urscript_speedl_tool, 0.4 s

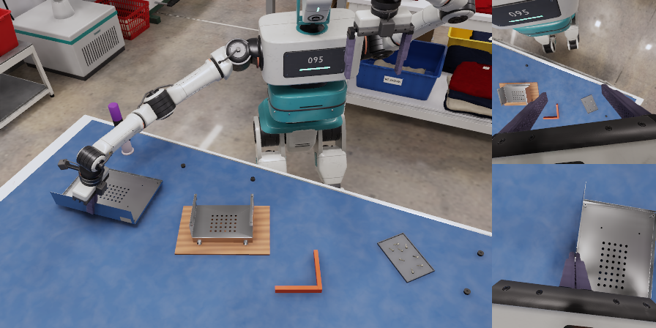R -561 1062 900, -30 95 8, 31 2 95, 0. L 315 643 1003, 0 100 0, 100 0 8, 128. Base. Camera 1111, -3 70 72, 100 5 0

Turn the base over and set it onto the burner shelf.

speedl(in_tool([-0.055, 0.020, -0.124, 0.05, -0.23, 0.28]), a=5) # right
rq_move(255) # right
speedl(in_tool([0.000, 0.000, 0.000, 0.00, 0.00, 0.00]), a=5) # left
rq_move(0) # left
set_base([0.000, 0.000, 0.000])
